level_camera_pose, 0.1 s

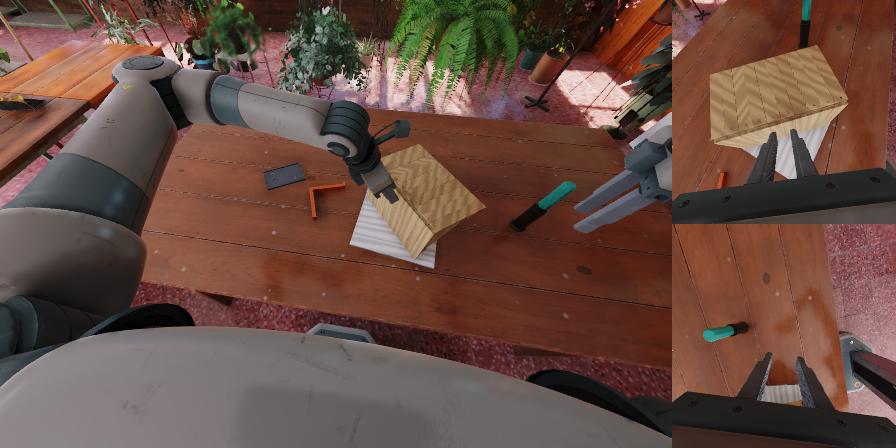R 511 383 256, 0 100 0, -50 0 -87, 44. L 141 457 377, 49 85 17, 32 1 -95, 24. Base. Camera 641, 0 85 53, 100 0 0
R628596314500600500450500413044 L535614344549585517532501405024 B500500500

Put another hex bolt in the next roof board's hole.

L523618352533594503508501400024
